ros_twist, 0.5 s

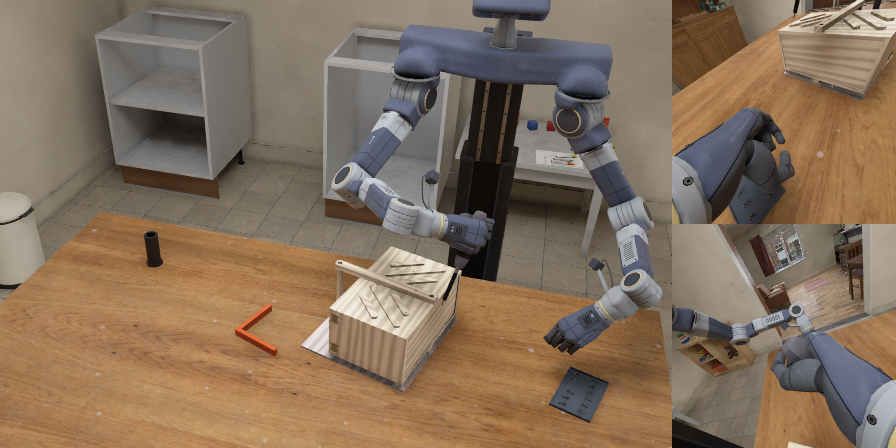R 411 36 333, -81 33 -47, 35 93 5, 0, tips 35 63 103, 20 37 68, 5 36 68, -10 33 64, -22 31 61. L 460 242 87, -30 -30 -91, -71 70 0, 4, tips 17 -33 106, 18 -61 108, 6 -43 74, -10 -41 66, -21 -39 59. Base. Camera 1864 79 1230, -81 -23 -53, -28 96 2

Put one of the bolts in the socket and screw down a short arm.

right_twist: {linear: {x: 0.113, y: -0.120, z: 0.092}, angular: {x: 0.15, y: 0.75, z: -0.60}}
right_gripper: {position: 0.000}
right_thumb: {thumb_x: 0.000, thumb_y: 0.000, thumb_z: 0.000}
right_index: {index_x: 0.000, index_y: 0.000, index_z: 0.000}
right_middle: {middle_x: 0.000, middle_y: 0.000, middle_z: 0.000}
right_ring: {ring_x: 0.001, ring_y: 0.000, ring_z: -0.002}
right_little: {little_x: 0.000, little_y: 0.000, little_z: 0.000}
left_twist: {linear: {x: 0.000, y: 0.000, z: 0.000}, angular: {x: 0.00, y: 0.00, z: 0.00}}
left_gripper: {position: 0.004}
left_thumb: {thumb_x: 0.000, thumb_y: 0.000, thumb_z: 0.000}
left_index: {index_x: 0.000, index_y: 0.000, index_z: 0.000}
left_middle: {middle_x: 0.000, middle_y: 0.000, middle_z: 0.000}
left_ring: {ring_x: 0.000, ring_y: 0.000, ring_z: 0.000}
left_little: {little_x: 0.000, little_y: 0.000, little_z: 0.000}
cmd_vel: {linear: {x: 0.000, y: 0.000}, angular: {z: 0.000}}
